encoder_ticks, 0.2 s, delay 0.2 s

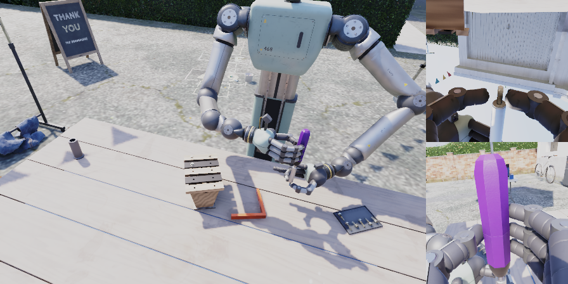R joints 24 10 -25 91 -59 7 115, 534 136 307, 12 99 0, 99 -12 0, 21, tips 0 -21 144, 23 18 146, 0 18 146, -23 18 146. L joints 32 57 -88 95 32 22 -37, 534 139 150, 63 -77 -4, 78 63 1, 15, tips 0 17 129, 23 -102 129, 0 -16 131, -23 -101 130. Torso joints 807. Base. Camera 1213 66 807, -75 -24 -61, -33 94 3
2321,2165,1764,3079,1382,2126,3358,21,0,-21,144,23,18,146,0,18,146,-23,18,146,2411,2694,1047,3132,2409,2298,1632,15,0,17,129,23,-102,129,0,-16,131,-23,-101,130,807,0,0,2048

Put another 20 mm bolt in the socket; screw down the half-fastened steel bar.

2319,2167,1765,3083,1382,2126,3360,6,0,10,129,23,0,139,0,0,140,-23,0,139,2405,2710,1046,3142,2411,2303,1633,14,0,17,129,23,-103,129,0,-15,131,-23,-102,129,807,0,0,2048
